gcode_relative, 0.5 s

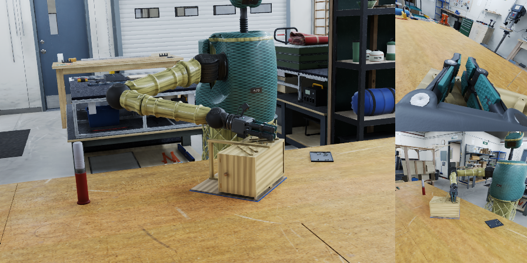R 769 -173 199, 67 72 -19, 73 -68 -1, 13. Base. Camera 2424 -895 626, -94 25 -22, 26 96 -5

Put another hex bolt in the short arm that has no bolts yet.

G91 G1 X19.6 Y33.1 Z16.6 A-5.2 B3.3 C0.3 S13.3
